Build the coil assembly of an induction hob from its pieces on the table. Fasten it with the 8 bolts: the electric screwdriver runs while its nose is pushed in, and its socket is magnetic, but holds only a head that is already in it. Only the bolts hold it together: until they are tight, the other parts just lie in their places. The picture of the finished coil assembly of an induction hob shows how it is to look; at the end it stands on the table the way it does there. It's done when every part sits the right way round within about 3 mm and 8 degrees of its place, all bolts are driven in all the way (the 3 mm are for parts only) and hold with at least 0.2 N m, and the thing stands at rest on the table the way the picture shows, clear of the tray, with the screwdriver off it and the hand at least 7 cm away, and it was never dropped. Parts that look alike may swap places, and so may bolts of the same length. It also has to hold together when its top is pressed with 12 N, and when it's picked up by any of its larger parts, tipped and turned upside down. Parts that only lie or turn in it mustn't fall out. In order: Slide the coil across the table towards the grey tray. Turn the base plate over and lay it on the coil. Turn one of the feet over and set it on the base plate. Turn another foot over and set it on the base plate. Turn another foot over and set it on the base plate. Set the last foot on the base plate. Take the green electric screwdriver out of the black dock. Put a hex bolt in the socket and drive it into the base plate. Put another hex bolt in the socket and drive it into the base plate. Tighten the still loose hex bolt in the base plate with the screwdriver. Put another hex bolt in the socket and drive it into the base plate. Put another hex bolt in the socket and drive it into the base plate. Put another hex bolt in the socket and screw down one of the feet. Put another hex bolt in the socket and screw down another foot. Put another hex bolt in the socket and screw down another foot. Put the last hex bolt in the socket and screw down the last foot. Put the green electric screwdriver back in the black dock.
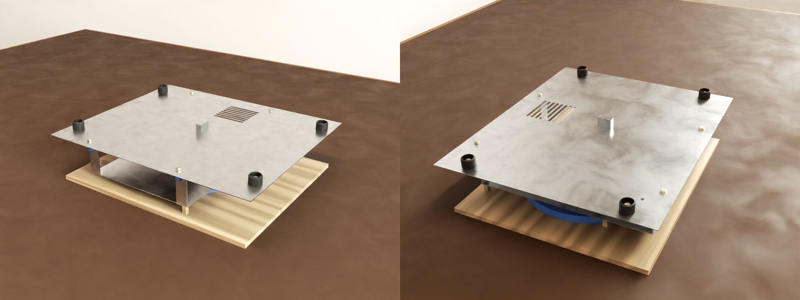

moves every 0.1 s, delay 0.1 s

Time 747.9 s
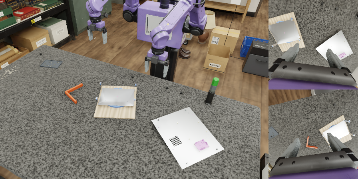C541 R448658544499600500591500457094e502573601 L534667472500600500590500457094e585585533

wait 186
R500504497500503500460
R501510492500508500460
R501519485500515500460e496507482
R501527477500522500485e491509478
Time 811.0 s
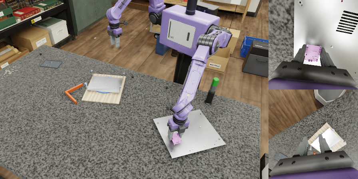C541 R472677567499600500573501432037e530572602 L560728412496600499595504530048e594623473

L497491519500518506500
L498485519500518508500
L500476516501516511500e525470498
L500466513501516515500
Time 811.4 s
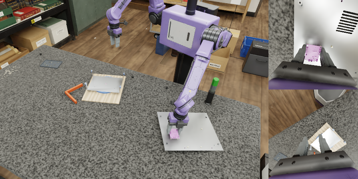C541 R472677567499600500573501432037e530572602 L559725420488599500599512505048e598616473

L502461510501514517500
L503459508501512519500
L505458506501509520500
L506456504502507521500
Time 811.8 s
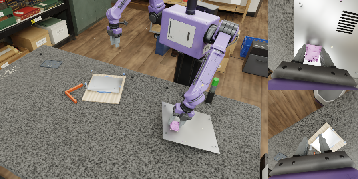C541 R472677567499600500573501432037e530572602 L559713424468594505594533490048e612605471

L508456502502505521500
L510456500503503522500
L511459499504501521500
L512460498504500521500
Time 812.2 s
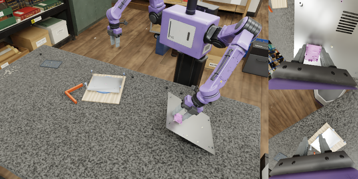C541 R472677567499600500573501432037e530572602 L562698424445583509582556486048e634601469

L512463498504500521500
L513466499504500521500
L512469499504500521500
L512473498503500520500
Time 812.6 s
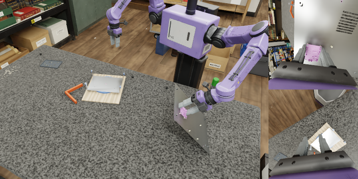C541 R472677567499600500573501432037e530572602 L566686424425565513564576489048e654605469

L512476498503500518500
L512479498503500516500
L511481499503500515500
L510484499503500514500
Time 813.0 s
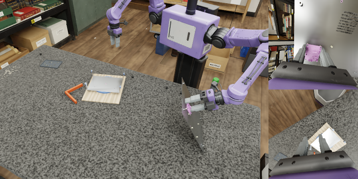C541 R472677567499600500573501432037e530572602 L570678423413546515545589492048e668614471

L509486499502500512500
L508488499502500510500
L506489499502500508500
L505492499502500507500
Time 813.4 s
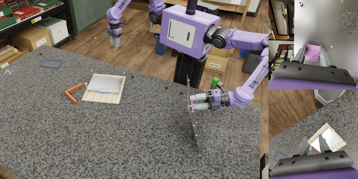C541 R472677567499600500573501432037e530572602 L574673422407532516532595495048e675621472

L503494500
hold
L500497501
hold
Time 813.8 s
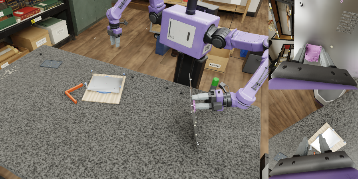C541 R472677567499600500573501432037e530572602 L575672422405528517527596496048e677624472

hold
hold
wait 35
L500497501500500501500
L501494501
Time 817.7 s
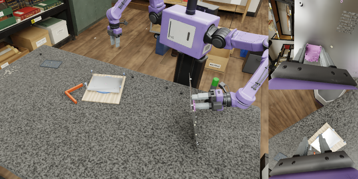C541 R472677567499600500573501432037e530572602 L575671422405528517527596496048e677624472

L501489501501500502500
L502483501501501503500
L502477502501502504500
L502471502501503505500e499491503
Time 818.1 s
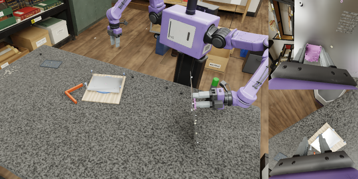C541 R472677567499600500573501432037e530572602 L575668422405525517525597496048e677624473

L500467504501504506500e496485503
L496464508501505507500e492479503
L491462515501506507500
L484463526501507506500e493479504
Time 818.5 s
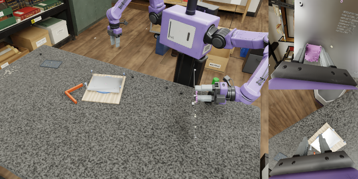C541 R472677567499600500573501432037e530572602 L575657423404518522517598497048e676619474

R501499499499500499522 L477466535501508506500e493480504
R505498494496499495500 L472472542501509505500
R509497488493498489500 L469478545502510505500
R514495480489497482500 L467485546502510504500
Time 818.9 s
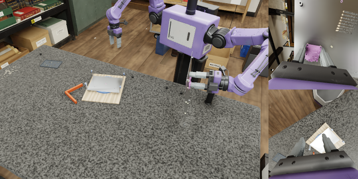C541 R473677566502600498573497432059e529572603 L567646435406511532510599497048e674613475

R518493474486496477500 L465490546502510503500
R522491469483495473500 L464495546501509503500
R523489466481494470500 L464498547501509502500
R524488464479494468500 L464499547502509502500e478494491
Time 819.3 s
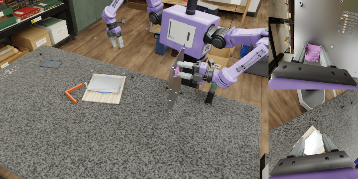C541 R480674556529594482571466439059e518575611 L554643451410506543506600497048e670612473

R524488463478496468500 L464499547502509502500
R523488463476499469500 L464500548502509502500
R522488462475502470500 L464501548501509502500
R521487462473505471500 L465500546501509501500
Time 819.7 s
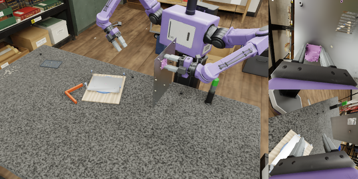C541 R488670543562569462554428456059e500586618 L541643468415503552503600499048e662610470

R521487463473508472500 L466499543501508501500e463492493
R519487464473510472500e467546514 L468498540501508501500
R519488464474510473500 L471497537501508501500
R522489463477509476500 L476497533501507501500
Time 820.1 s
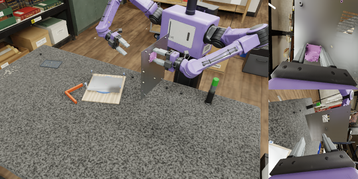C541 R495666530575530440522405480059e487600624 L529643483421501561501600500048e649608467

R526492463482508481500 L480497528501506501500
R527495467489505489500 L483498523501505501500
R526498473 L486498519501505500500
R520499482498501499500 L488498515
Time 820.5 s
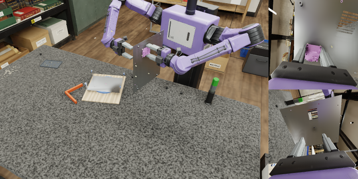C541 R503664518573502431501400499059e480613622 L522642493425499567500600501048e640607466

R514500488 L491498511500502500500
L495499507
hold
hold
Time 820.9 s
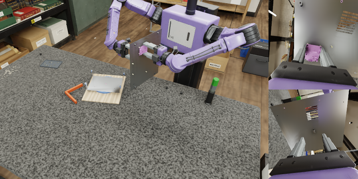C541 R507664514572500431501400500059e479614618 L519642497427500569500600500048e635606466

hold
hold
hold
L501498500501500501500
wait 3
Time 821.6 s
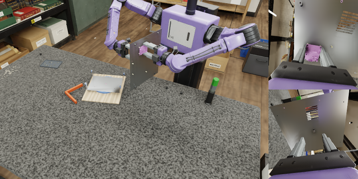C541 R507664514572501431501400500059e479614618 L519642497427499569500600501048e635607466

L500499501
hold
hold
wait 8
R503499499500500500464
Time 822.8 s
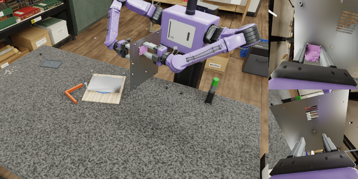C541 R507664513572501431501400500059e479614618 L519642497427499569500600501048e635607466

R508499493e501497491
R516498485500500499500
R523498478499499499500
R526498475
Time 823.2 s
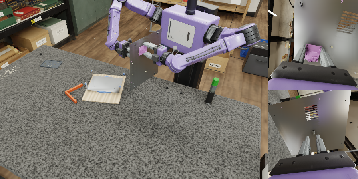C541 R510663510572500431500400500023e479613616 L519642497427499569500600501048e635607466

R523498478
R519498484
R513499490
R509499494
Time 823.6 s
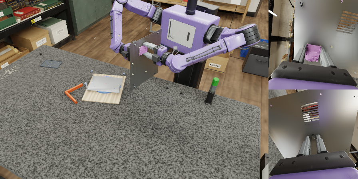C541 R518663503573499432500400501023e479614608 L519642497427499569500600501048e635607466

R505499496
R504499497
R503499498
R504500498
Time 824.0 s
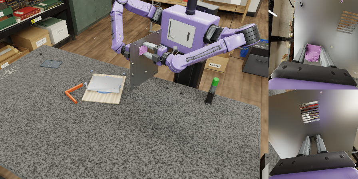C541 R520663501573499432500400501023e480614607 L519642497427499569500600501048e635607466

R504500498
R503500498
hold
hold
